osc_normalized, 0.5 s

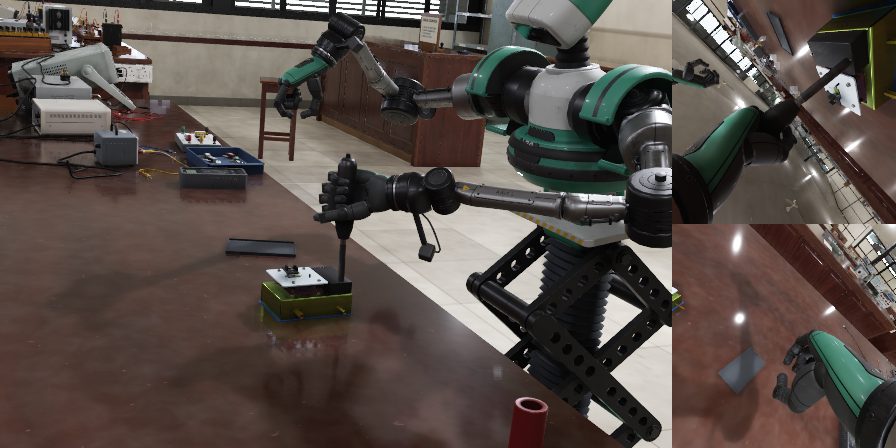R 516 -298 279, 0 0 -100, 100 0 0, 5, tips 18 32 107, 18 62 108, 7 43 75, -10 40 66, -21 39 59. L 619 104 194, 99 -8 -12, 10 98 16, 0, tips 35 -64 103, 20 -39 66, 5 -38 66, -9 -33 62, -22 -32 59. Base. Camera 1105 1400 540, -37 -89 -26, -93 36 8

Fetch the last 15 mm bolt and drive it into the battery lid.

[0.000, 0.000, 0.000, 0.000, 0.000, 0.000, 0.88, 0.000, 0.000, 0.000, 0.000, 0.000, 0.000, 0.000, 0.000, 0.000, 0.000, 0.000, 0.000, 0.000, 0.000, 0.000, 0.003, -0.002, -0.004, 0.000, 0.000, 0.000, 1.00, 0.000, 0.000, 0.000, 0.000, 0.000, 0.000, 0.000, 0.000, 0.000, 0.000, 0.000, 0.000, 0.000, 0.000, 0.000, 0.000, 0.000, 0.000]
